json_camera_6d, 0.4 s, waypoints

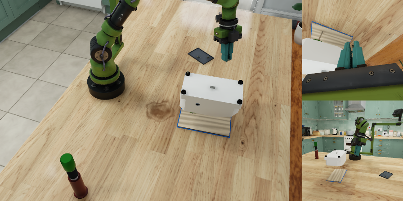R 299 -173 1091, 10 83 54, 92 -28 26, 8. Camera 904, 0 -67 -74
{"arm": {"position": [0.299, -0.173, 1.091], "rotation": [-0.374, -0.475, 0.796, 0.922, -0.284, 0.263], "gripper": 0.008}}

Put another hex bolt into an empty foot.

{"arm": {"position": [0.319, -0.140, 1.003], "rotation": [-0.197, -0.262, 0.945, 0.974, -0.164, 0.157], "gripper": 0.006}}
